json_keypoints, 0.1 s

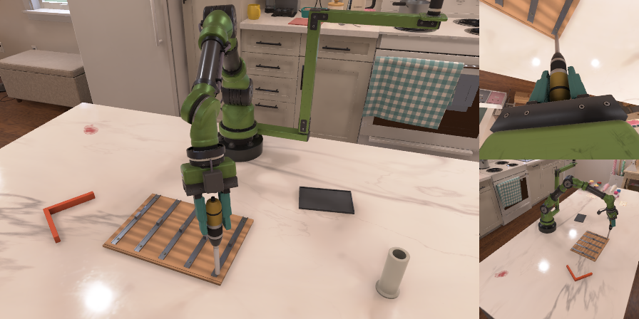R 538 141 168, 27 19 -94, -60 80 -1, 35. Camera 988 351 632, -79 -28 -54, -33 95 -1
{"arm": {"points": [505.5, 118.7, 280.9, 554.5, 119.1, 167.9, 521.7, 162.9, 167.1]}}

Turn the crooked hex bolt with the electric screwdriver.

{"arm": {"points": [502.4, 108.6, 278.8, 541.0, 122.9, 165.7, 529.0, 138.9, 165.4]}}
